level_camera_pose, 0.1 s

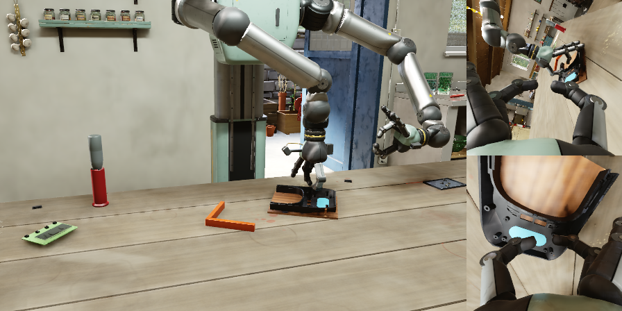R 236 402 1126, 0 100 -1, -21 1 98, 23, tips 0 -21 129, 23 102 129, 0 20 130, -23 102 129. L 444 279 1212, -96 0 -28, -9 95 31, 18, tips 0 19 129, 23 -102 129, 0 -17 130, -23 -103 129. Base. Camera 1211, 0 26 97, 100 0 0
R559600531500600499479501598023t500500500i500500500m500500500r500500500 L611570553404500472491595531018t500500500i500500500m500500500r500500500 B500500500

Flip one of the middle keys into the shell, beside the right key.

R559599531500600499479501598024i500501500 L611570554404503472494595531023t500502499i500501501m500497500
